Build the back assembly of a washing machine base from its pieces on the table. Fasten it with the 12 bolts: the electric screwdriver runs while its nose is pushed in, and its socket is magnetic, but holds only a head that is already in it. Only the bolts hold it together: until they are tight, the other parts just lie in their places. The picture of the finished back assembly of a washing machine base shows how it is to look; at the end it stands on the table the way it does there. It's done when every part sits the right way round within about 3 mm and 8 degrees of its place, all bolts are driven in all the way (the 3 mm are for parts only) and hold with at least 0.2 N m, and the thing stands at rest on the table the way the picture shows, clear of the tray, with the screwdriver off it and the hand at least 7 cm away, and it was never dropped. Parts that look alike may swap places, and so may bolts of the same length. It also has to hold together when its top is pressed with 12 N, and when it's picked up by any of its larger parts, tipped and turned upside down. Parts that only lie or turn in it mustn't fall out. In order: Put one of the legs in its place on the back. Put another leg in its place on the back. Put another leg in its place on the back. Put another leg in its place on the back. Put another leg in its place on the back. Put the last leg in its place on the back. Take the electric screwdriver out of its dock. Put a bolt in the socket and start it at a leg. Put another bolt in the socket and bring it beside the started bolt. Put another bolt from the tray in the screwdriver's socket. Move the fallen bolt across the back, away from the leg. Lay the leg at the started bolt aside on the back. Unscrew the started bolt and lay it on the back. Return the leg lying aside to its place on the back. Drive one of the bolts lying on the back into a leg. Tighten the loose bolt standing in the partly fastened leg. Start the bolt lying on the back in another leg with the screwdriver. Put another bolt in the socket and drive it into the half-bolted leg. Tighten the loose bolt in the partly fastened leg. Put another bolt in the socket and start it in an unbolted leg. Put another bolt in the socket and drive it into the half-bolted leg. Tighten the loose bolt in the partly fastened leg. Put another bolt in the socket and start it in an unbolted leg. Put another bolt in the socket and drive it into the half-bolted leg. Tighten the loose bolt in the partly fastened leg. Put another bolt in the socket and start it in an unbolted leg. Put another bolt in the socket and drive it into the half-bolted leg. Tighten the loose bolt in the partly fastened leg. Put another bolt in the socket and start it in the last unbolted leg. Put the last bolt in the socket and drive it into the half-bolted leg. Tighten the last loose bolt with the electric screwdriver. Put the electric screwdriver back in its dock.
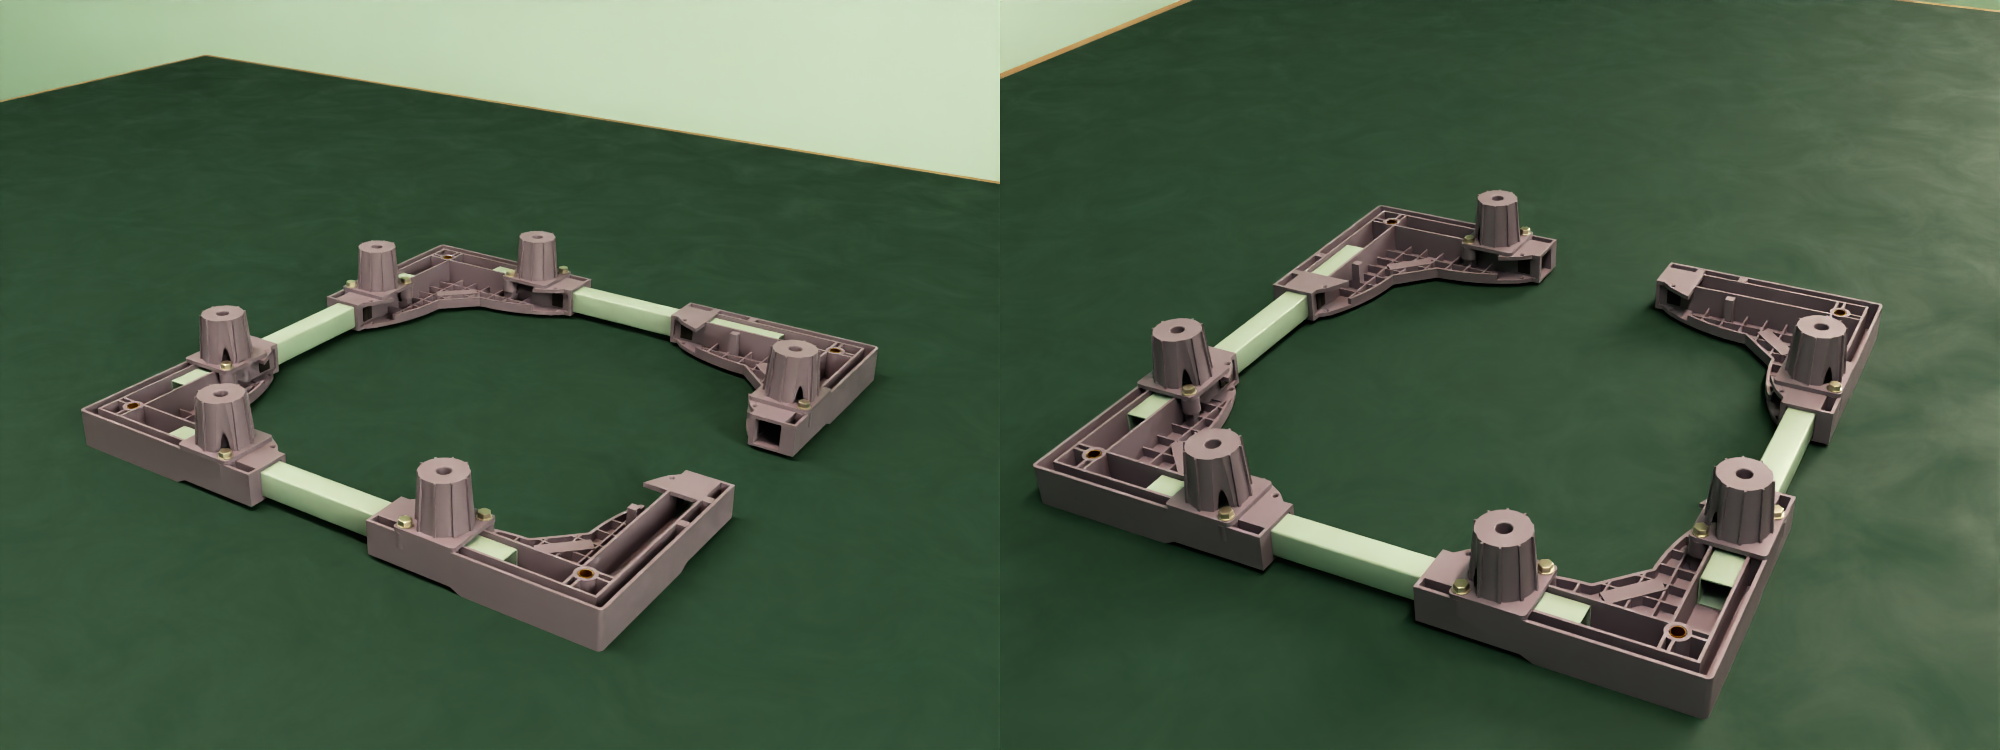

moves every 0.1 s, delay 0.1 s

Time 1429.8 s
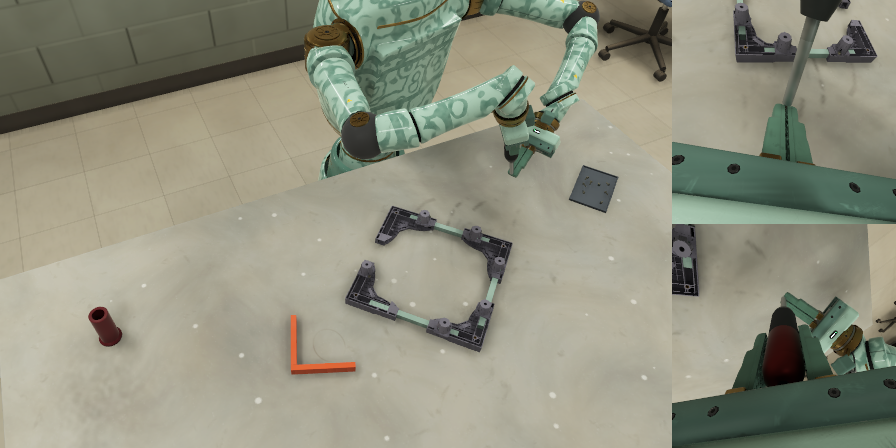C548 R596709501529590532483472595031e511680473 L606746514449561440424500565001e661694612

R500499501493475491500
R500499501493477491500
R500499501495482493500
R500499501496487495500
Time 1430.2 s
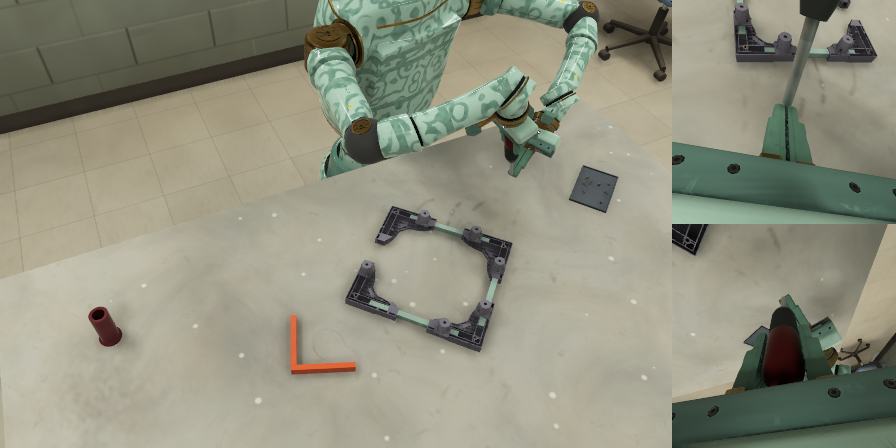C548 R596709501529590532446488583031e512683473 L606746514449561440424500565001e661694612

R499499501498493497500
R499499501
hold
hold
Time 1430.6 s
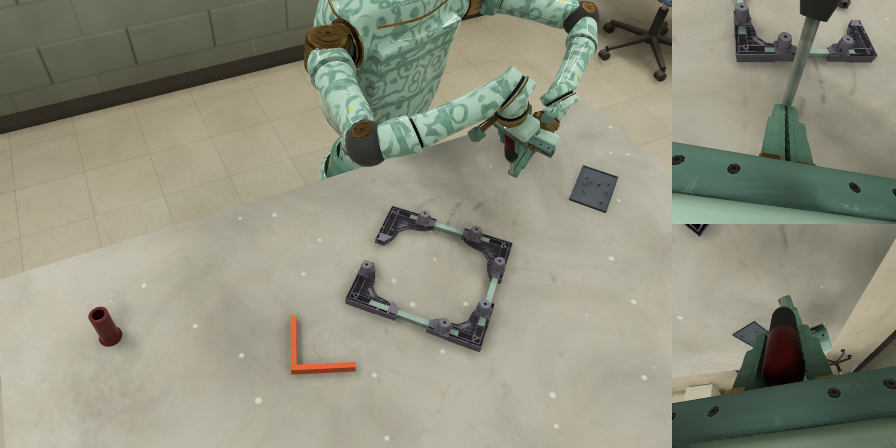C548 R596709501529590532436493576031e512685473 L606746514449561440424500565001e661694612

hold
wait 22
L499500500500500500540
L499500500500500500540
L499499500500500500540
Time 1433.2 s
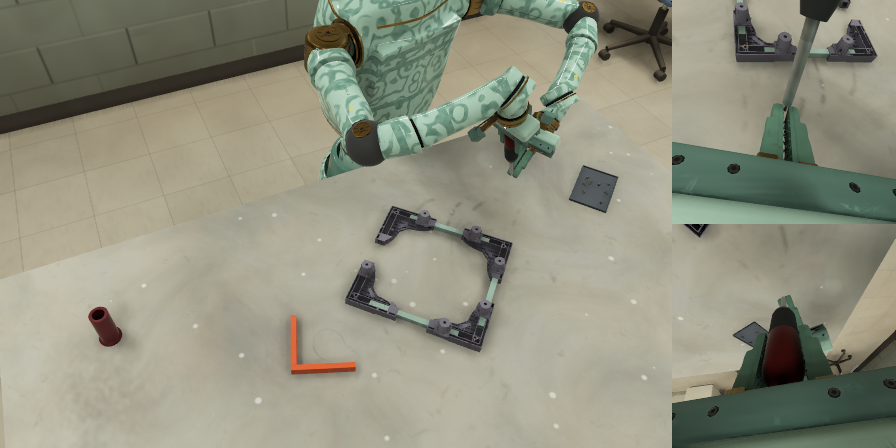C548 R596709501529590532436493576031e512685473 L606746513448561440424500565020e661694611

L500499501500500500511
hold
hold
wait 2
R499497500 L500499501
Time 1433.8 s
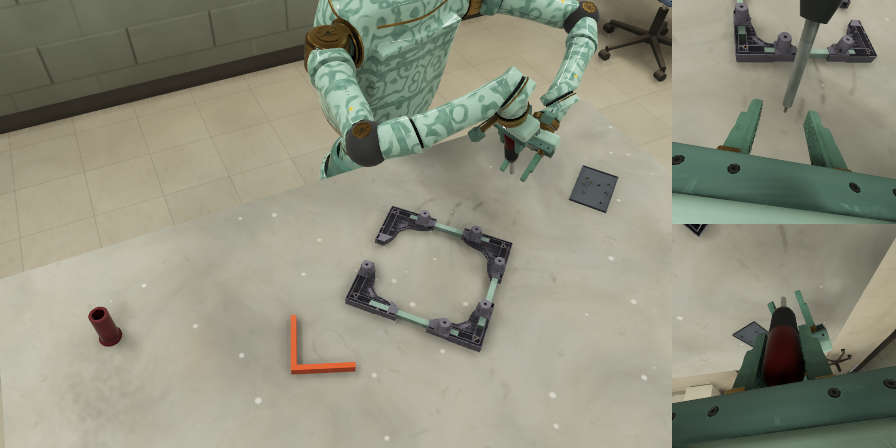C548 R596709501529590532436493576031e512685473 L606746513448561440424500565046e661694611

R498494499 L502496504
R496491498499499500500 L506493507499501499500
R491489496498496500500 L510490510498502498500
R485489495495491499500 L514490512497506494500
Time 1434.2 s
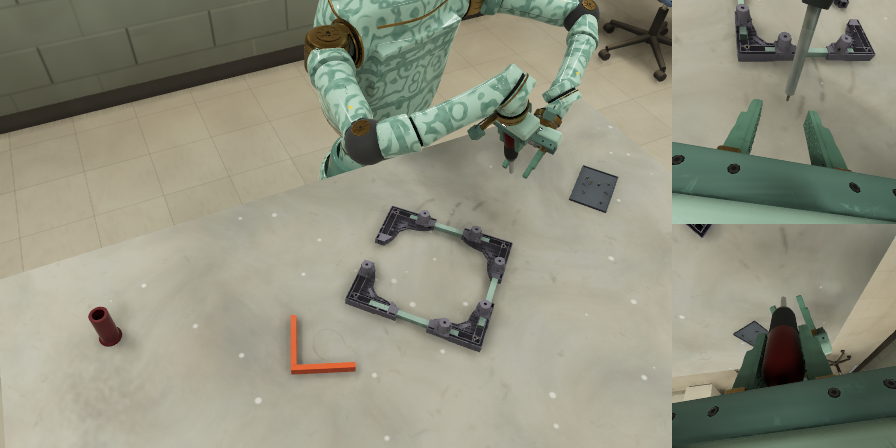C548 R595707500528591532435494576031e512683473 L608744515448561440425501566046e662694614

R478492494492486499500 L517492511493512487500
R471495494490481499500 L518497509489518480500
R466499495488476499500 L519502506487524475500
R463502495487473500500 L520505504485529471500
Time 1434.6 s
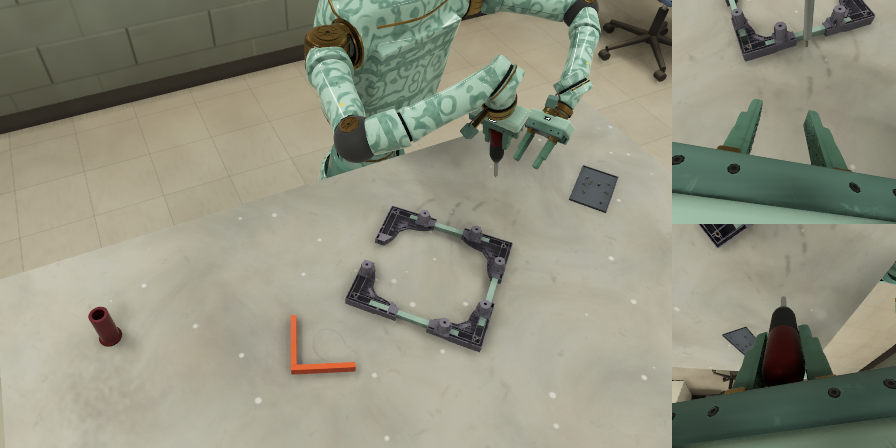C548 R584705497523594526419504558031e507681472 L616742520451565443444526578046e662693619

R462504494488472501500 L519506504484532470500
R462505494488472501500 L519506504484533470500
R463506494489472502500e480504498 L519506504485534471500
R463506494490471503500 L519506504486535472500
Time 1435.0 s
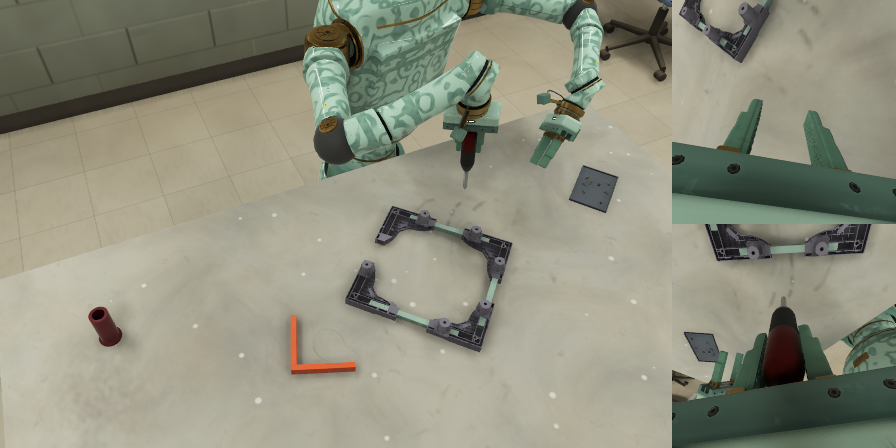C548 R568707494513598515402510519031e497681471 L625744521456574449504559581046e662694620

R463506493490471504500e476496500 L520506503487536472500e499499495
R465507494491473504500e474491501 L520506503488536473500
R470509496493477504500 L520506504488537474500
R478512497496484504500e484501502 L520507504489538476500
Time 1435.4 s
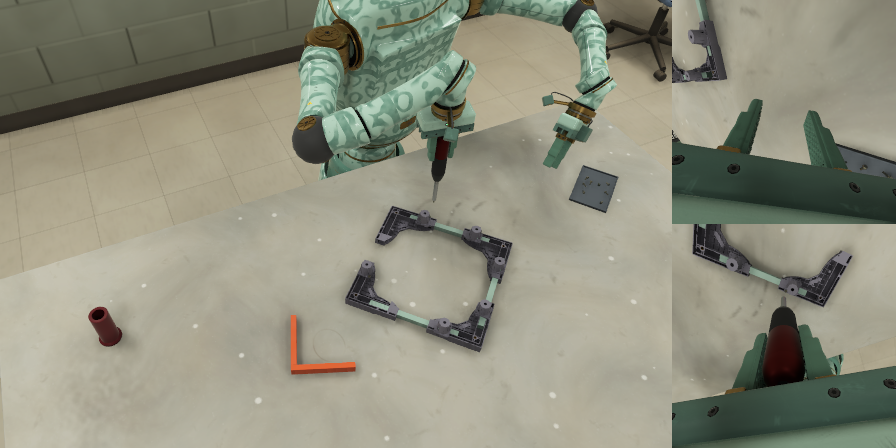C548 R552711492504600505403505477031e486680470 L634747522462582457566557549046e662695618

R486513499498490503500 L521506504490540476500
R492512501499495501500 L520506504491540477500
R497509502499498500500 L520507503491540478500
R500505501 L521506503492541479500
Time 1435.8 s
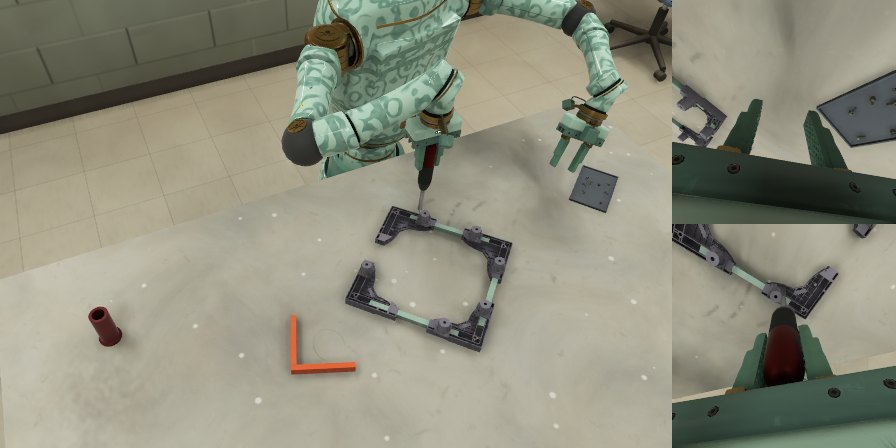C548 R547716491500600501407501464031e481682471 L643750523468588465595531491046e661697616

L521505504493542479500
L520505504493543480500
L520506504495543482500
L520506505496543483500
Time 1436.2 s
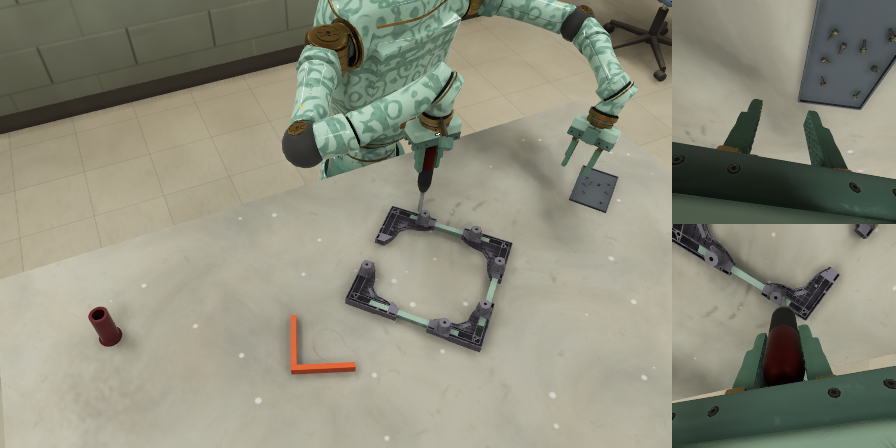C548 R547717491500600501407501464031e481683471 L652752525475593474574500432046e660698613

L520506505496544484500
L521506505497544485500e499500492
L520505504498545485500
L520504504499545486500
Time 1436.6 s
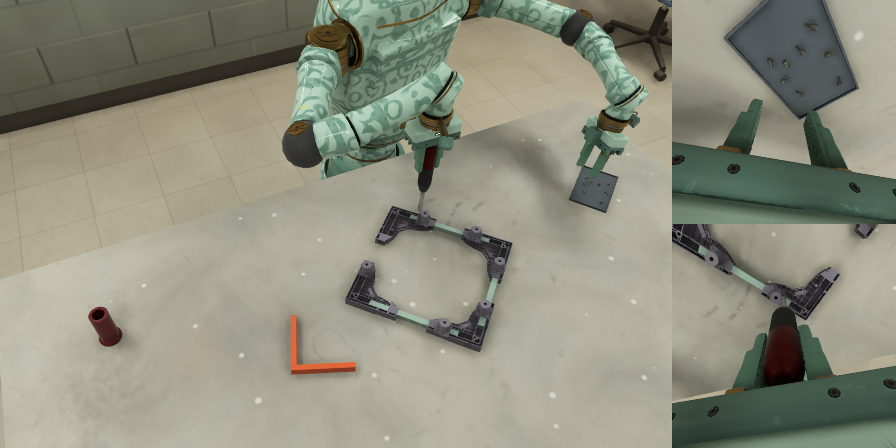C548 R547717491500600501407501464031e481684471 L660755527483597483514485402046e659700609

L521504505500546488500
L520505504501546489500
L520505504502545490500
L519505504503544491500
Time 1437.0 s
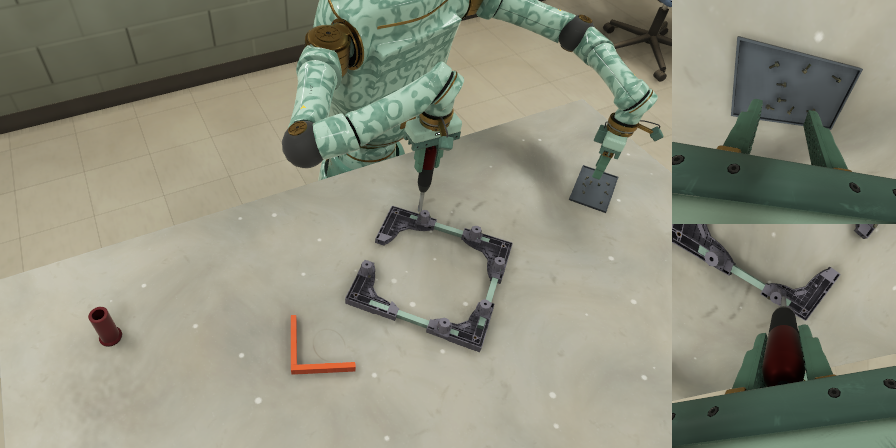C548 R547717491500600501407501464031e481683471 L669758529492599492445489417046e658701605

L518504503503540493500
L514503502503533495500
L510502501502523496500
L506501501501514498500
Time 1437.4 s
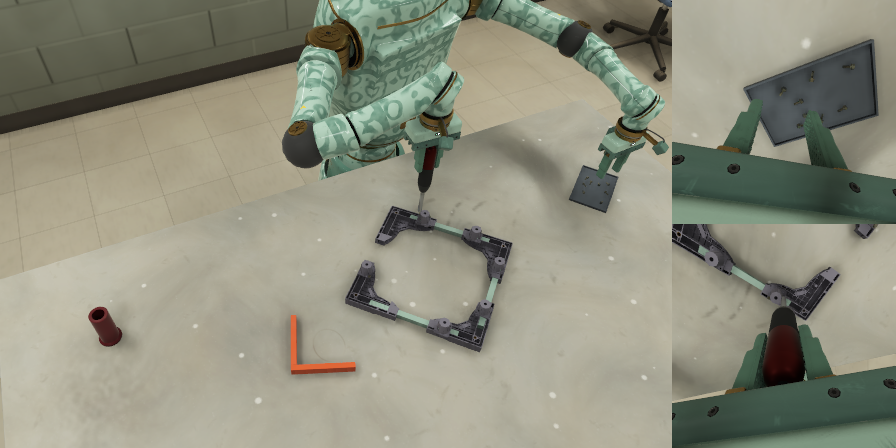C548 R547717491500600501407501464031e481684471 L677760531499600500409499459046e656702600

L502500501500506499500
hold
hold
hold
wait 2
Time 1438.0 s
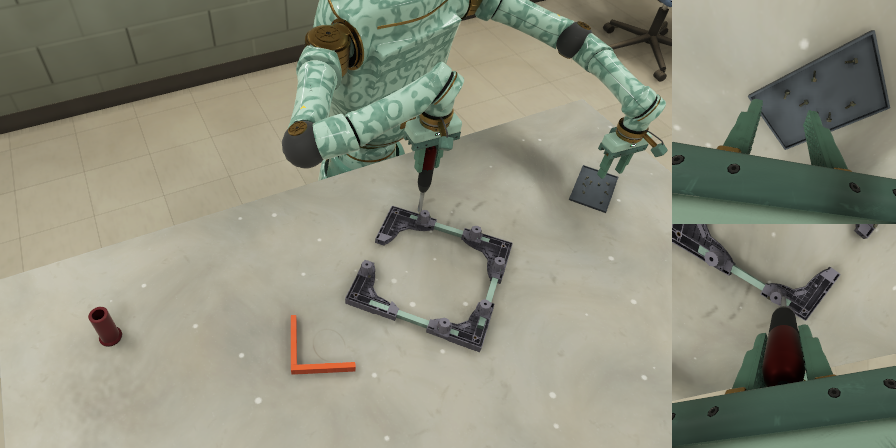C548 R547717491500600501407501464031e481684471 L678760531500600500406500467046e656703599

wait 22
R499499500
R499500499
R499502498
R499503498
R499503498
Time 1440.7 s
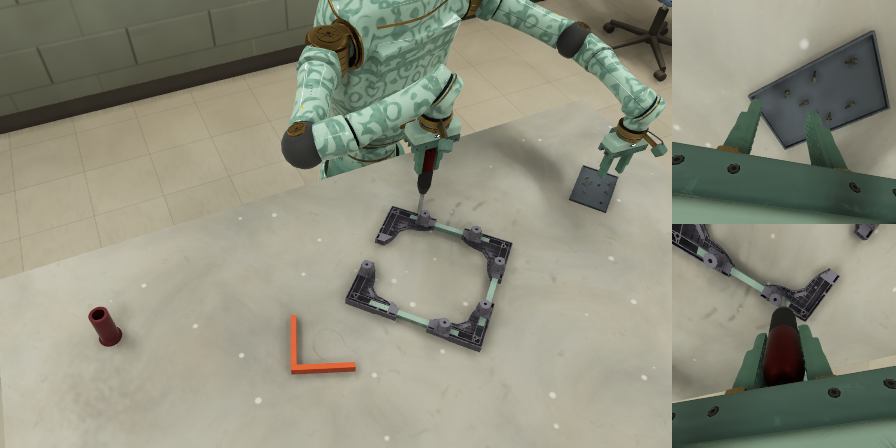C548 R547719490500600501407501464031e481684471 L678760531500600500406500467046e656703599

R500503499
R500503500
R500503501
R499503501
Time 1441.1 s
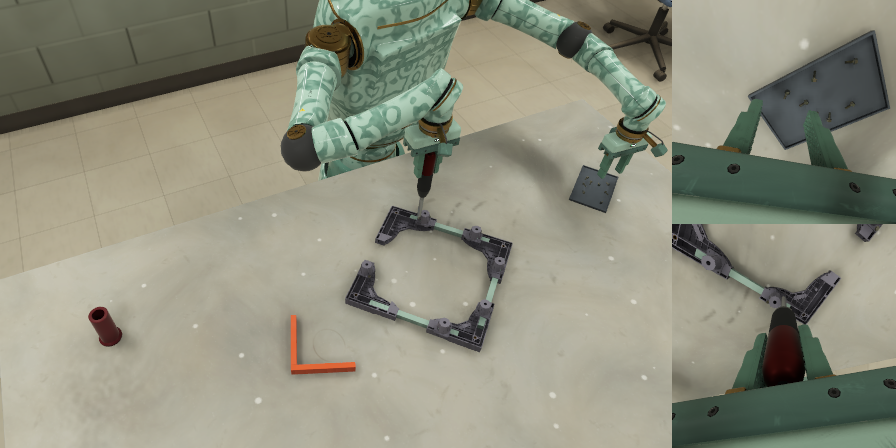C548 R547721490500600501407501464031e480686471 L678760531500600500406500467046e656703599

R499503501
R499504500
R500504501
R500503501
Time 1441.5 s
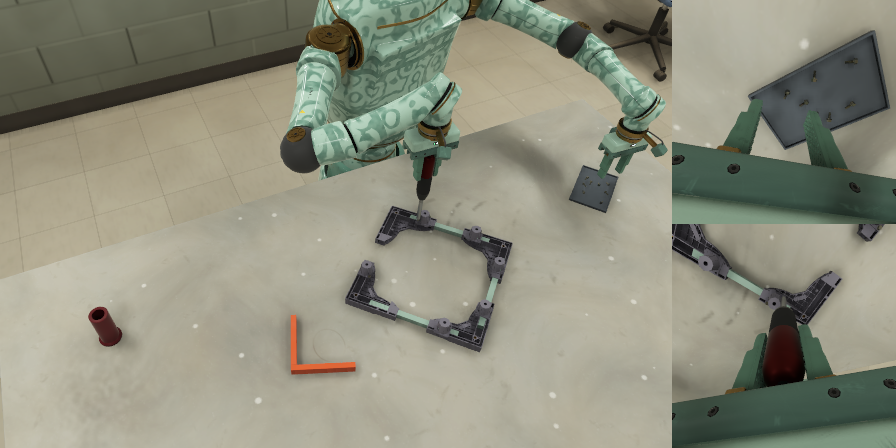C548 R547723490500600501407501464031e480687471 L678760531500600500406500467046e656703599

R500503501
R500503501
hold
hold
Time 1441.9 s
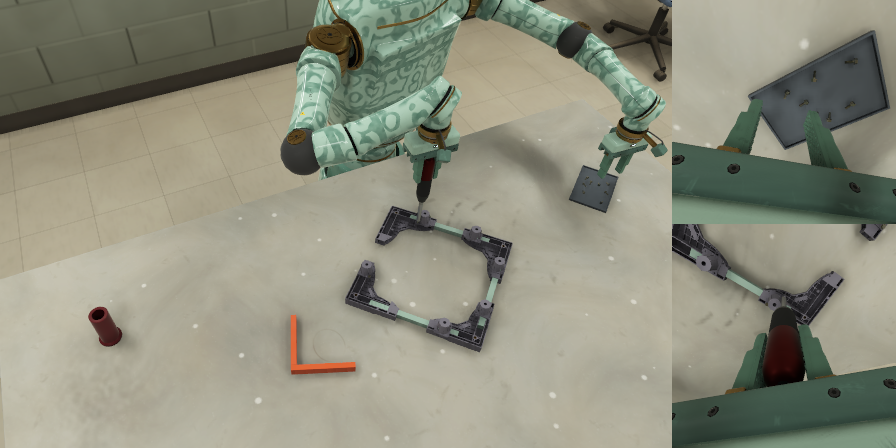C548 R547725490500600501407501464031e480689472 L678760531500600500406500467046e656703599

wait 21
R500498500
hold
hold
hold
R499499501
hold
R499498501
R499498500
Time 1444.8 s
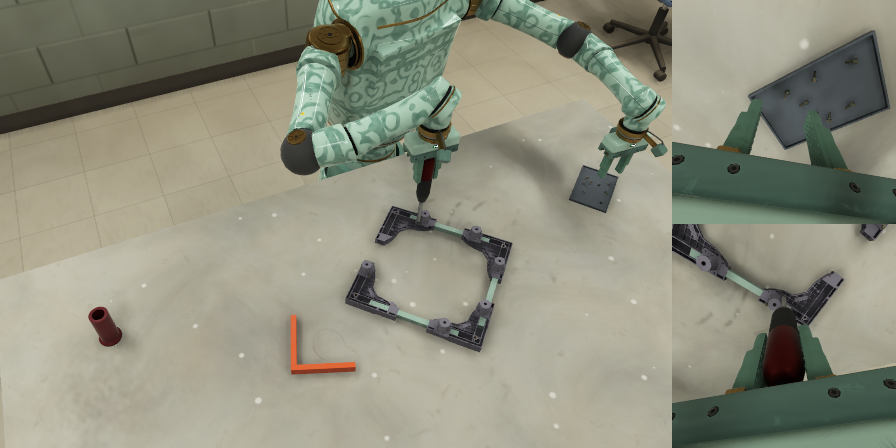C548 R547725490500600501407501464031e480689472 L678760531500600500406500467046e656703599

R500499500
hold
R500499501
hold
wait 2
